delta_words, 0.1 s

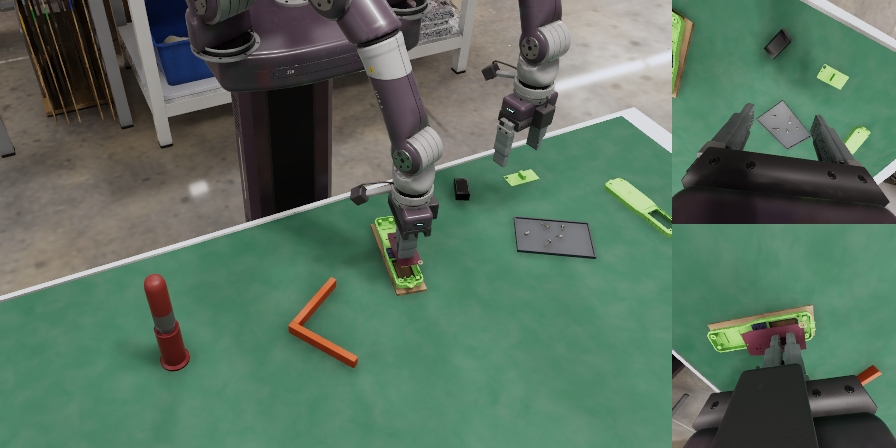R 132 856 825, 0 100 1, 22 1 -98, 9. L 351 764 997, 0 100 0, 81 0 58, 80. Base. Camera 1682, 1 69 72, 100 -1 0

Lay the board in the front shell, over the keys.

R down 6 away 1 tipleft 3 close 1 L right 0 B500500500
